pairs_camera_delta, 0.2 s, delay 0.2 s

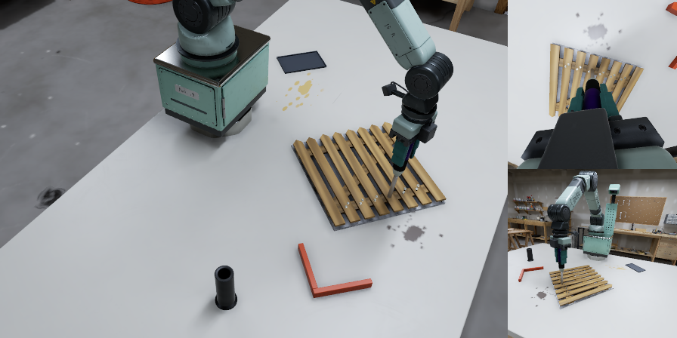R 342 -31 1124, 0 69 73, -75 48 -46, 29. Camera 958, 0 -69 -72

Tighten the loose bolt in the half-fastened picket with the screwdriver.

position x=+0 y=+4 z=+5 rotation rx=+0.1 ry=+0.3 rz=-0.2 grip=-29
